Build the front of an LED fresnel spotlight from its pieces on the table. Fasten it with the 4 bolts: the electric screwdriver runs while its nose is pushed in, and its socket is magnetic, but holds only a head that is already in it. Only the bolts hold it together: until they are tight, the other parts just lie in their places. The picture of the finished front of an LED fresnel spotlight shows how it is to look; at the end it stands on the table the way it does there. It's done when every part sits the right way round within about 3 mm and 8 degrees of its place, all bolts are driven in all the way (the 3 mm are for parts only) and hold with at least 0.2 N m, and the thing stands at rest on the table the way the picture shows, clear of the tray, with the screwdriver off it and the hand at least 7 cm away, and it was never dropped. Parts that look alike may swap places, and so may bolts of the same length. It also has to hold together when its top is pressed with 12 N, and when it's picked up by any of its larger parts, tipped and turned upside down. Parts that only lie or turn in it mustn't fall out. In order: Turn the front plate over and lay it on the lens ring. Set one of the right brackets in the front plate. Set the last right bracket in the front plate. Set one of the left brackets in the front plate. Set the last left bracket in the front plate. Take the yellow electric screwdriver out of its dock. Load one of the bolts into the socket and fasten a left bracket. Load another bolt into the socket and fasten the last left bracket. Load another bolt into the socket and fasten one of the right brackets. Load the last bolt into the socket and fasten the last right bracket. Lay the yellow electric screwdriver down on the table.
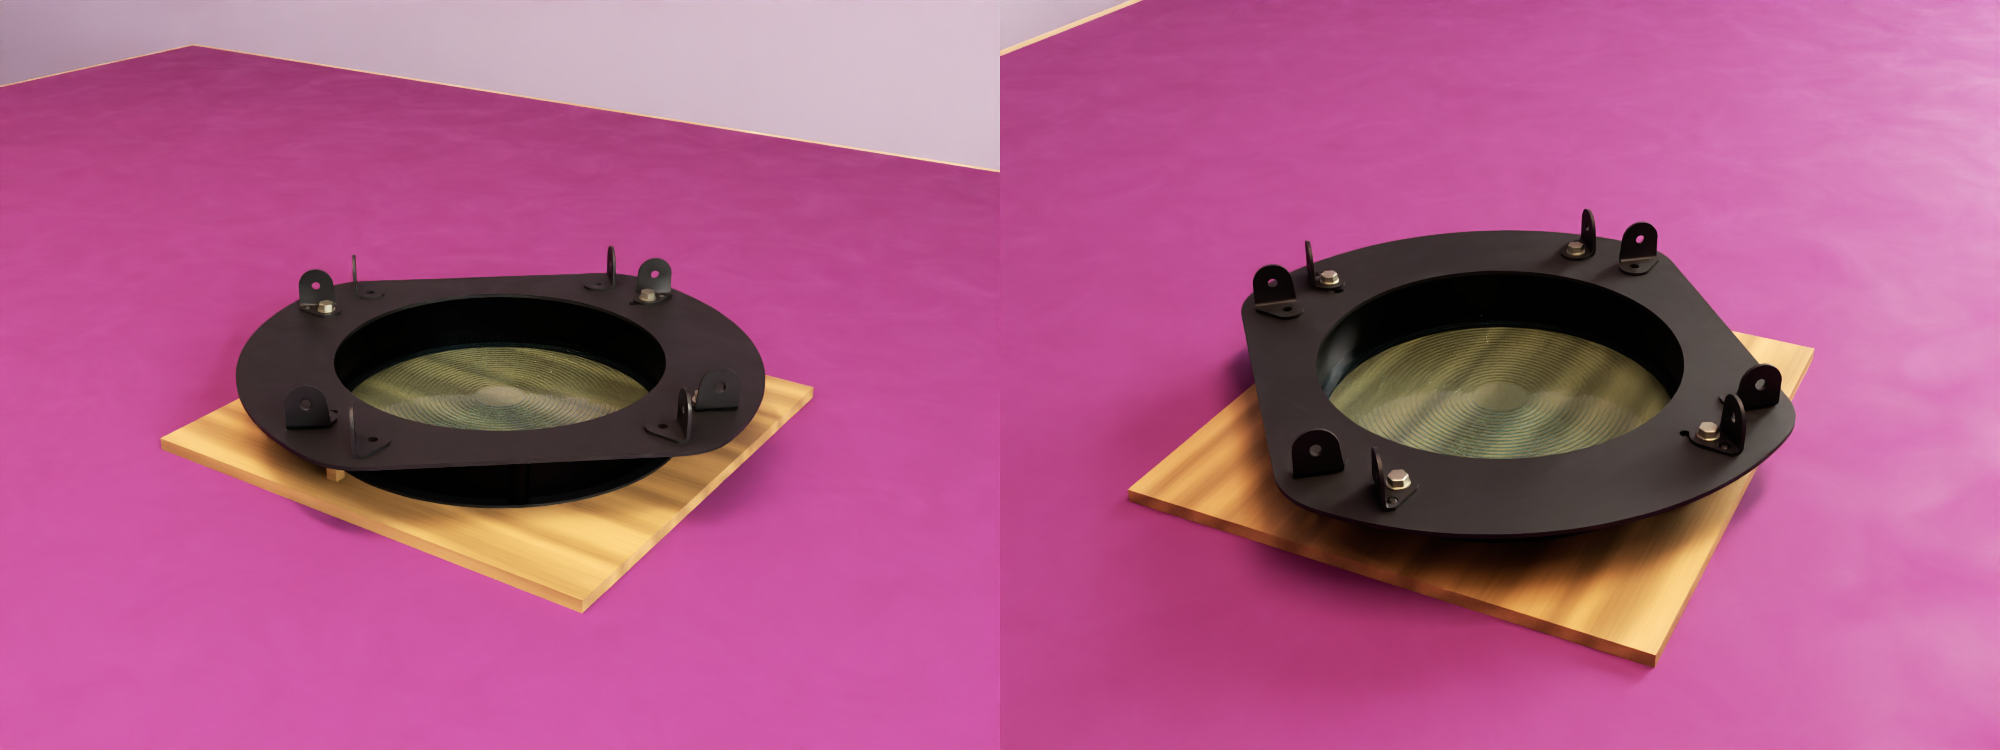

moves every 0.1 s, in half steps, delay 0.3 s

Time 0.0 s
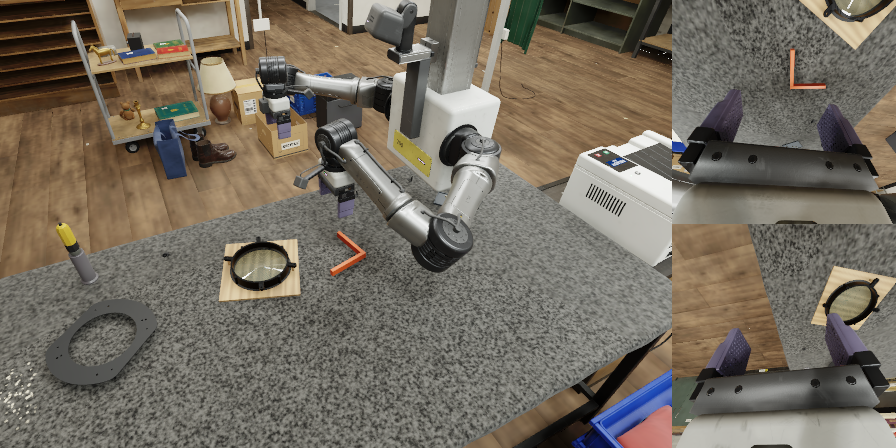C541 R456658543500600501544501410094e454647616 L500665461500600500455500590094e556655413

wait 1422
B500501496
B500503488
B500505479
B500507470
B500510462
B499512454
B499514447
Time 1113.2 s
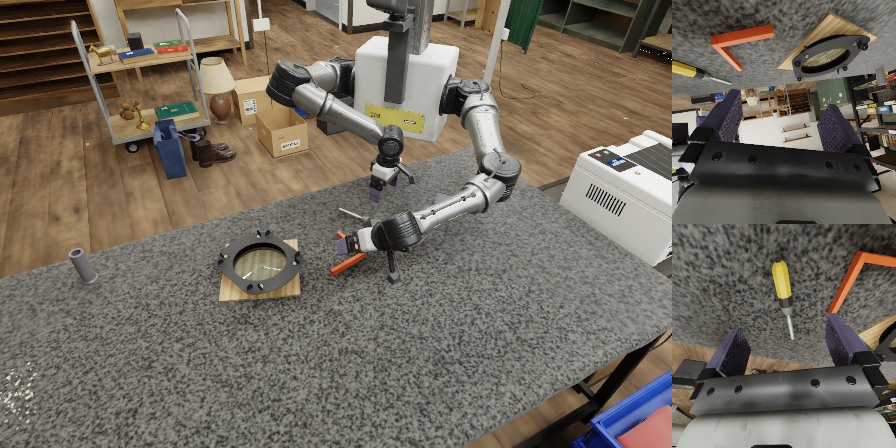C541 R537699519496600504444501417094e468616532 L513691448448571548416470454094e603654474

hold
hold
hold
hold
hold
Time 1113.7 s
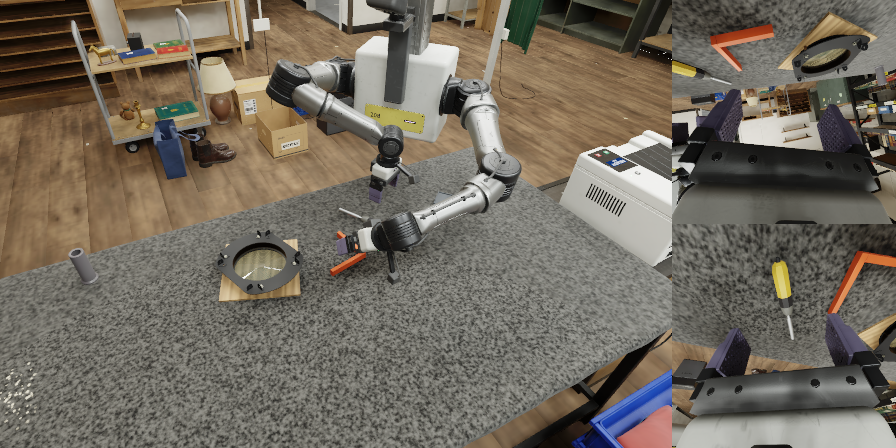C541 R537699519496600504444501417094e468616532 L513691448448571548416470454094e603654474

hold
hold
hold
hold
hold
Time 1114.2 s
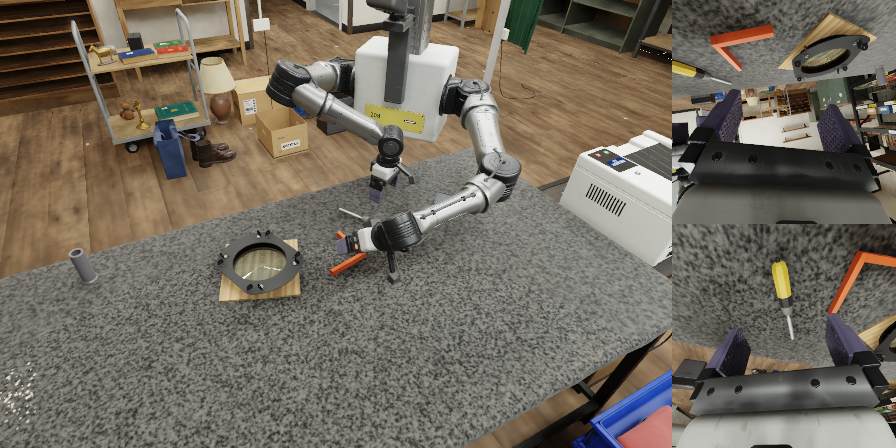C541 R537699519496600504444501417094e468616532 L513691448448571548416470454094e603654474

done
